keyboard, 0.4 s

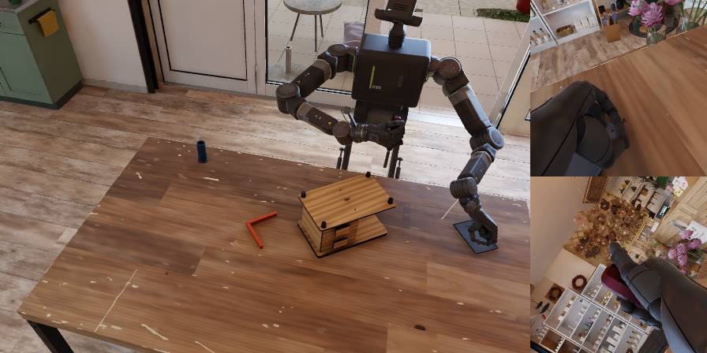R 473 862 1170, 93 -28 24, 22 -11 -97, 0, tips 67 96 77, 21 33 81, 5 28 67, -11 26 62, -27 37 71. L 767 1257 963, -13 91 -40, -95 0 31, 0, tips 20 -41 105, 19 -53 106, 7 -45 63, -10 -43 56, -22 -42 51. Base. Camera 2065, -1 69 73, 100 1 0

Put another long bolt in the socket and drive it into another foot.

R> d52 f13 s65 e13 L> a40 r17 s36 k11 e11 j5 thumb -1 -2 0 index 0 1 0
